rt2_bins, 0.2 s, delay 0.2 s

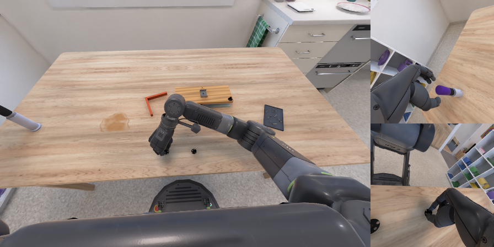R 301 70 27, 0 0 -100, -76 65 0, 0, tips 15 37 124, 16 56 125, 6 44 70, -10 40 62, -21 40 56. L 472 728 274, -9 -4 -100, -48 -88 8, 45, tips 14 -17 124, 24 -76 126, 6 -77 126, -10 -40 66, -21 -40 59. Base. Head -3 53. Camera 110 -1 553, 53 -4 -85, -6 -100 1

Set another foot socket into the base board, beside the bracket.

0 128 128 130 128 128 128 255 128 128 128 128 128 128 128 128 127 128 128 127 128 128 127 128 128 128 128 128 128 137 128 128 128 128 128 128 128 128 128 128 128 128 128 128 128 128 128 128 128 128
